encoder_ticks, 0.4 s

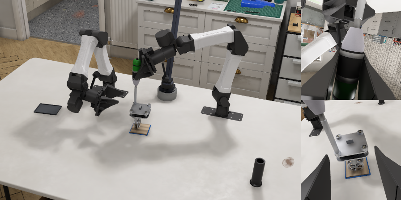R joints 0 20 114 71 14 65, 339 -123 165, -11 97 -22, 99 11 0, 75. L joints 57 -12 110 14 90 0, 290 -58 257, 50 -78 -38, 84 54 -1, 35. Camera 1810 527 1150, -80 -27 -53, -33 94 2
2053,2277,3340,2854,2209,2782,75,2697,1911,3298,2211,3068,2053,35

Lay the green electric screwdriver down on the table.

2053,2277,3340,2854,2209,2782,75,2696,1819,3443,2070,3066,2052,25
